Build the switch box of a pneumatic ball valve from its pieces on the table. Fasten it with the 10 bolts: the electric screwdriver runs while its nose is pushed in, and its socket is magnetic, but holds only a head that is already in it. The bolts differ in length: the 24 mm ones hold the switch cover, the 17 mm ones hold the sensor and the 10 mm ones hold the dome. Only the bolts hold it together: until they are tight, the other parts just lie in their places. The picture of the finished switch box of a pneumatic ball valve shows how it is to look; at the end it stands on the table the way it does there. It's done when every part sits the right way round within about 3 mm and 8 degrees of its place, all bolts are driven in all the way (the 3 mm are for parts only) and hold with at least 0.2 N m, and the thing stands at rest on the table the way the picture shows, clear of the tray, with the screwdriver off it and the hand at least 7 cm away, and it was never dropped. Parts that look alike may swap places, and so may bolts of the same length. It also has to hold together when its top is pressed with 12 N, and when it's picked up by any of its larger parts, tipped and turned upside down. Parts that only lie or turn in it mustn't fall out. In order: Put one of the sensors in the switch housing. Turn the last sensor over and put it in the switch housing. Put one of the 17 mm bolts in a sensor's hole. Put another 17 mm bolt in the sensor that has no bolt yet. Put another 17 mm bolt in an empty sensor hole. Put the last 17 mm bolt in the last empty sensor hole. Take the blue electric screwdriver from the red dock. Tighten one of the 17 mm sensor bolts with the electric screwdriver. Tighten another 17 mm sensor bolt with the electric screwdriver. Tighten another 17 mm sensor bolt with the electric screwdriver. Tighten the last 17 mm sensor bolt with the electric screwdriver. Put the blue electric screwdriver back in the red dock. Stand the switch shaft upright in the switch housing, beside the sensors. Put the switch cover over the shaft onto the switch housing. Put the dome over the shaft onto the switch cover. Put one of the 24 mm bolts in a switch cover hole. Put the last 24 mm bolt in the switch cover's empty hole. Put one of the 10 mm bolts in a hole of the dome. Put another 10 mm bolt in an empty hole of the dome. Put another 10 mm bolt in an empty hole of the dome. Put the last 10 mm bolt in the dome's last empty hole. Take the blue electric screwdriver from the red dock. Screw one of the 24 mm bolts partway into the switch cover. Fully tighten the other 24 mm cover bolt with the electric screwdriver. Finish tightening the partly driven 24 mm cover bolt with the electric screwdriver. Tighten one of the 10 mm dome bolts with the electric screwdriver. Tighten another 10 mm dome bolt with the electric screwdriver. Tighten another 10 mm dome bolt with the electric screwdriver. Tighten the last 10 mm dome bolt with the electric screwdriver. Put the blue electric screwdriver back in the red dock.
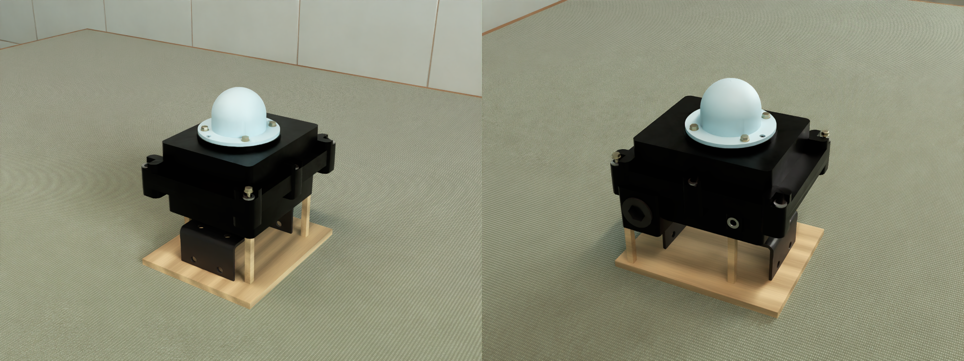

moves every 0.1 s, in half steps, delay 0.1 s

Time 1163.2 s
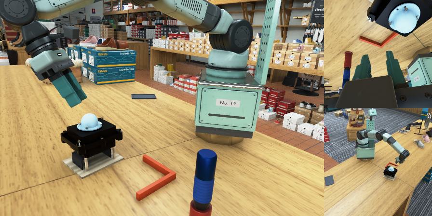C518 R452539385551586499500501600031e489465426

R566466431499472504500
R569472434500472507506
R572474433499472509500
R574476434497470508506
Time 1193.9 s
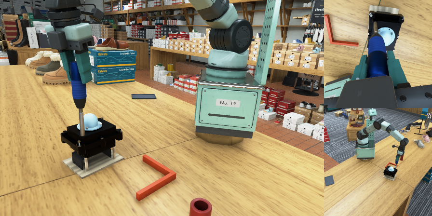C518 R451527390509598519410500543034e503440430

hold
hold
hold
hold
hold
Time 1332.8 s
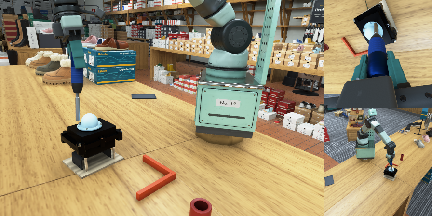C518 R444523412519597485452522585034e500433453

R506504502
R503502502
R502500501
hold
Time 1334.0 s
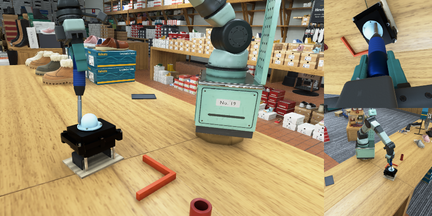C518 R445525412519597485452523585034e500433454

hold
hold
hold
hold
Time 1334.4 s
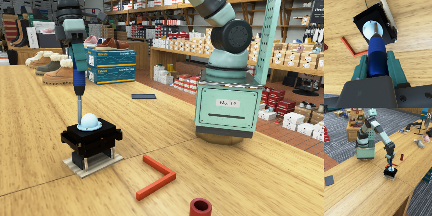C518 R445525412519597485452523585034e500433454

hold
hold
hold
hold
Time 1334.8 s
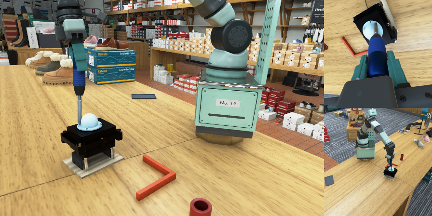C518 R445525412519597485452523585034e500433454

hold
hold
R501498498
hold
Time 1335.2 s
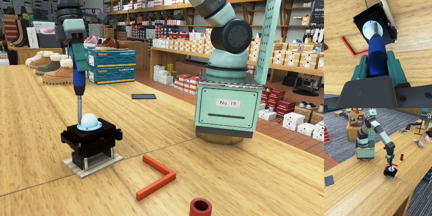C518 R445525412519597485452523585034e500433454

R502500501
R500500503
hold
R499500502
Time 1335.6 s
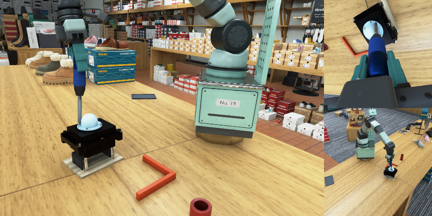C518 R445525412519597484452523584034e500433454

hold
R497500500
hold
R500500500
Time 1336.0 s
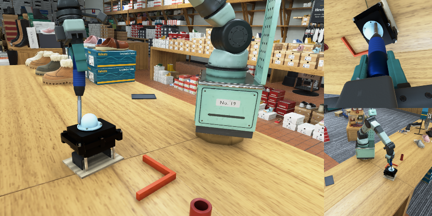C518 R445525412519597484452523584034e500433454

hold
R500500500502498501500
R500500500500494503500
R500500500500490503500
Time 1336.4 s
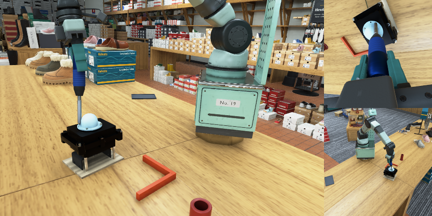C518 R445525412519597485451523584034e500433454

R500500500500486503500
R500500500501482506500
R502500501501480506500
R500500503501480506500
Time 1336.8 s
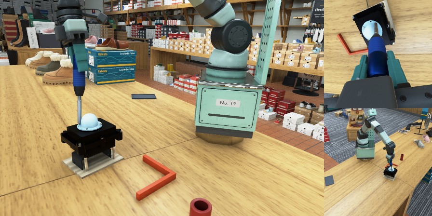C518 R445525412517598487441521578034e500433454

R500500503499480504500
R498502503499480504500
R499500502501480506500
R499500502501480506500
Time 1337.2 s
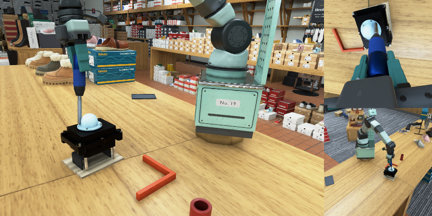C518 R444525413516598488431520569034e500433454

R499500502501480506500
R497500500501480506500
R497500500503476507500
R499500502501472508500
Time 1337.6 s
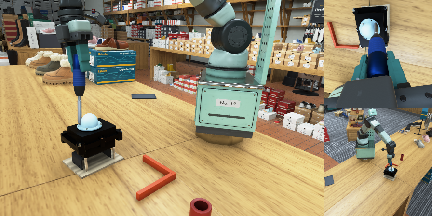C518 R444525413513599491419516556034e501432454

R499500502501474508500
R499500502501480506500
R500500500500488503500
R500502500
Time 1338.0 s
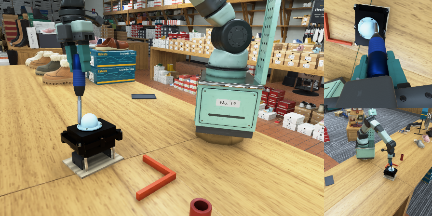C518 R444525413510599492410512541034e501432455

hold
hold
R500502500502500501500
hold
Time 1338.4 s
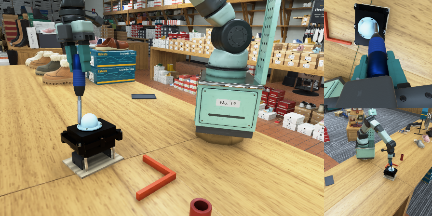C518 R444525413510599492409512541034e501432455

hold
hold
Re495504507
hold
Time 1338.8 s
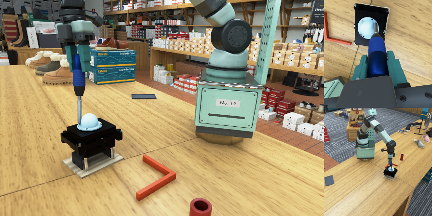C518 R444525413510599493409512540034e501432455

hold
hold
hold
hold
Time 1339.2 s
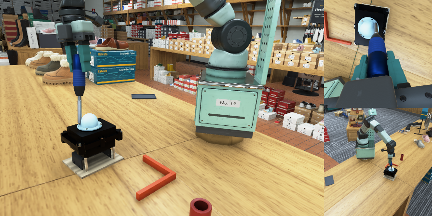C518 R444525413510599493409512540034e501432456

hold
hold
hold
hold
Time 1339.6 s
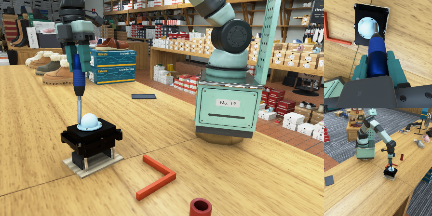C518 R444525413510599493409512540034e501432456

hold
hold
hold
hold
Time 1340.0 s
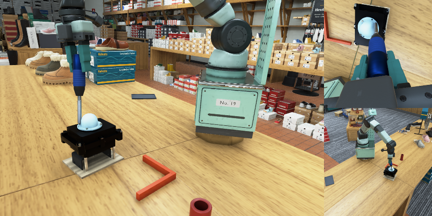C518 R444525413510599493409512540034e501432456

hold
hold
hold
hold
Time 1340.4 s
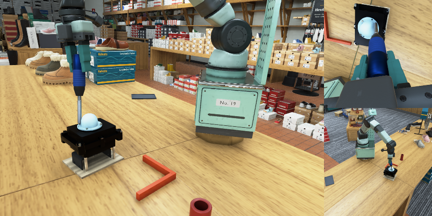C518 R444525413510599493409512540034e501432456

hold
hold
hold
hold
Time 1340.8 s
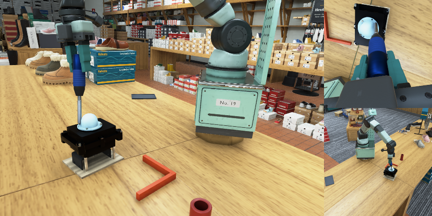C518 R444525413510599493409512540034e501432456

hold
hold
hold
hold
hold
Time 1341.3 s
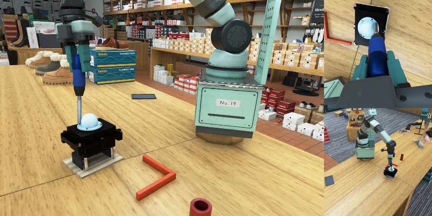C518 R444525413510599493409512540034e501432456

hold
hold
hold
hold
hold
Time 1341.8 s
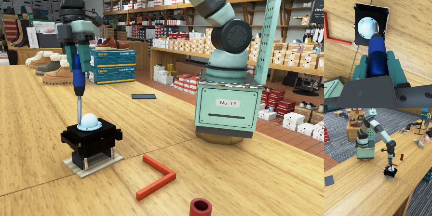C518 R444525413510599493409512540034e501432456

R501500498503500500500
R501500496504500501500
R501498491507500500500
R499498487512500501500
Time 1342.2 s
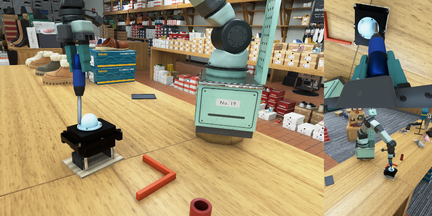C518 R444525413510599493409512541034e501432455

R502498484512500501500
R500498486512502501500
R502498484512500501500
R500498483514500500500
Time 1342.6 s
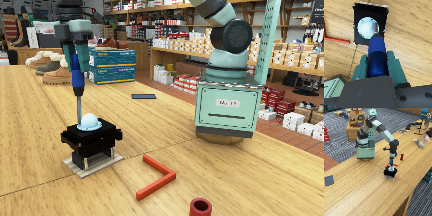C518 R444525409509600502409507542034e501433450

R500498483513500499500
R500498486512500501500
R502498484512500501500
R502498484512500501500
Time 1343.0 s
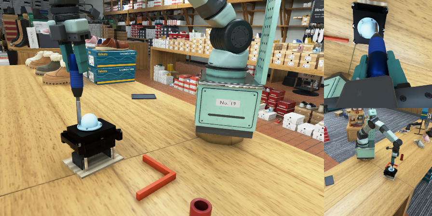C518 R444524406509599511409503542034e500435444

R501498488510500500500
R500498493507500500500
R498498496
R500498497
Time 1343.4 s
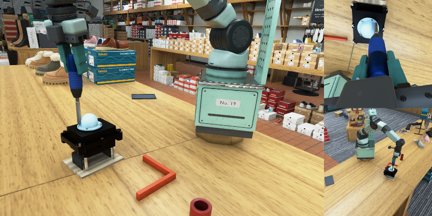C518 R444524403508598518409500542034e500438440

hold
R501498498
hold
R501500498
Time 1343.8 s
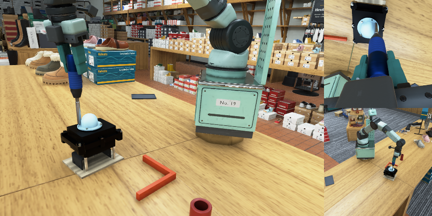C518 R444524403508598519409500542034e500438439

R502500501
hold
R500500503
R499500502
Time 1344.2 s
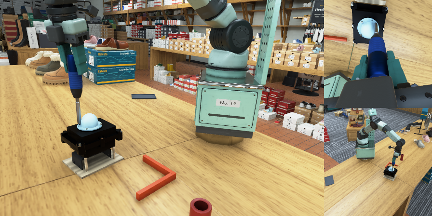C518 R445524403508598519409499542034e500438439

hold
hold
R500498500
hold
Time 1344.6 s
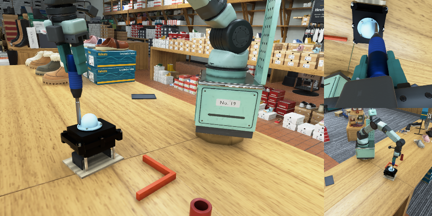C518 R445524403508598518409500542034e500438439

R500500500
hold
hold
hold
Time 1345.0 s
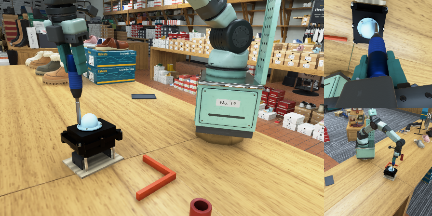C518 R444524403508598518409500542034e500438439

R500500500
hold
hold
hold
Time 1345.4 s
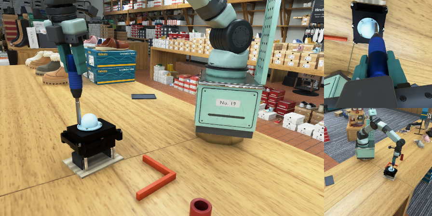C518 R444524403508598518409500542034e500438439

hold
hold
hold
hold
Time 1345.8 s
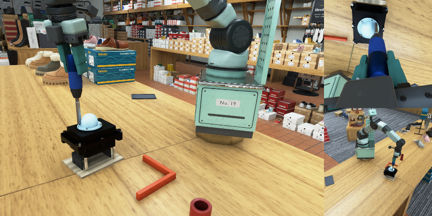C518 R444524403508598519409500542034e500438439

hold
hold
hold
hold
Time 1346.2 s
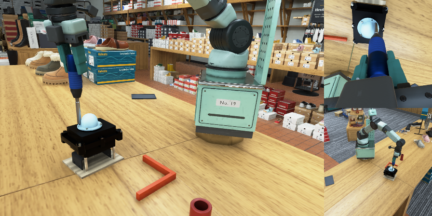C518 R444524403508598519409500542034e500438439

hold
hold
hold
hold
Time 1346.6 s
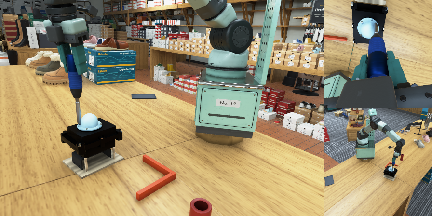C518 R445524403508598519409500542034e500438439

hold
hold
hold
hold
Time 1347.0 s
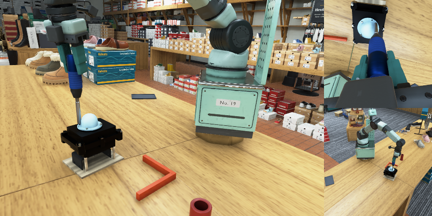C518 R445524403508598519409500542034e500438439

hold
hold
hold
hold
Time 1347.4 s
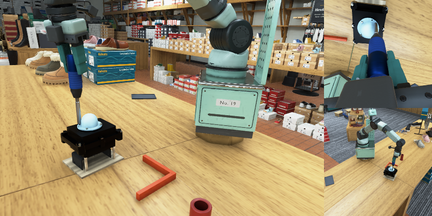C518 R445524403508598519409500542034e500438439

hold
hold
hold
hold
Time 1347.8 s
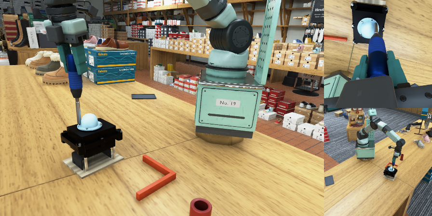C518 R445524403508598519409500542034e500438439

hold
hold
hold
hold
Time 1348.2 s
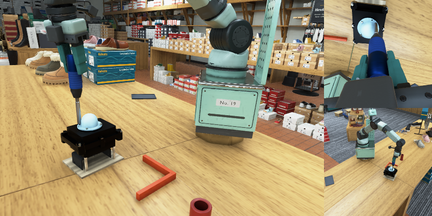C518 R445524403508598519409500542034e500438439

hold
hold
hold
hold
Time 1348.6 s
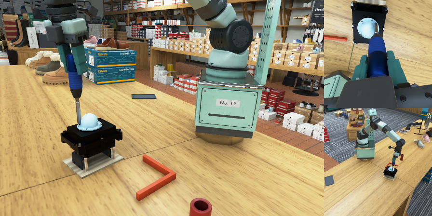C518 R445524403508598519409500542034e500438439

hold
hold
hold
R500502500
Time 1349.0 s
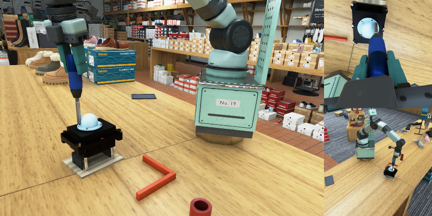C518 R445524403508598519409500542034e500438439

hold
hold
R500504500
R500506500
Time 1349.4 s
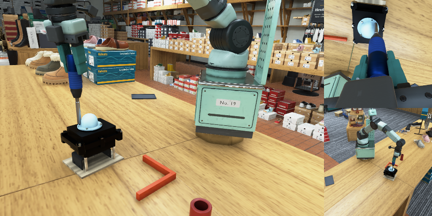C518 R444524403508598519409500542034e500438439

hold
R500506500
hold
R500506500
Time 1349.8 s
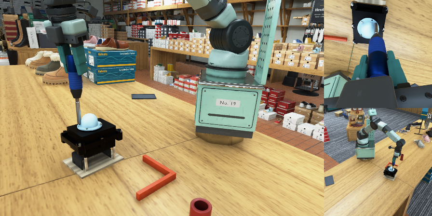C518 R444524403508598519409500542034e500438439

R502506501
R502508501
hold
hold
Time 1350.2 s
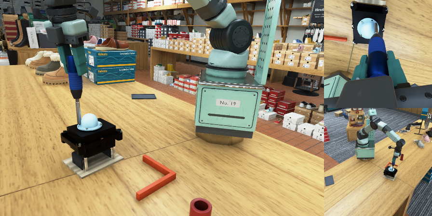C518 R445524403508598519409499542034e500438439

hold
hold
R500506500
hold
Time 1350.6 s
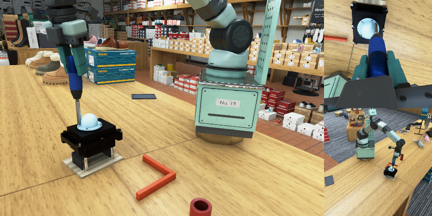C518 R445525403508598519409499542034e500438439

R500508500
hold
hold
hold
